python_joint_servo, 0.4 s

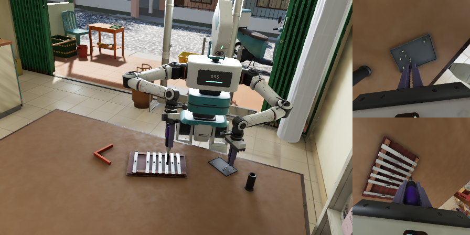R joints 83 56 -84 114 -112 78 -55, 518 -238 925, 39 3 -92, 84 40 37, 30. L joints 73 31 -90 97 -105 83 1, 448 119 791, -1 0 -100, -91 -41 1, 7. Torso joints 349. Base. Camera 1704 -251 1703, -89 3 -46, -2 100 9
right.servo_j([1.449, 0.977, -1.458, 1.985, -1.954, 1.369, -0.960])
right.gripper.move(0.030)
left.servo_j([1.278, 0.542, -1.578, 1.687, -1.835, 1.446, 0.016])
left.gripper.move(0.007)
torso.move(0.349)
base.move(0.000, 0.000, 0.000)

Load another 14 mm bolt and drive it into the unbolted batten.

right.servo_j([1.450, 0.978, -1.457, 1.986, -1.953, 1.371, -0.959])
right.gripper.move(0.021)
left.servo_j([1.265, 0.513, -1.589, 1.657, -1.855, 1.428, -0.003])
left.gripper.move(0.009)
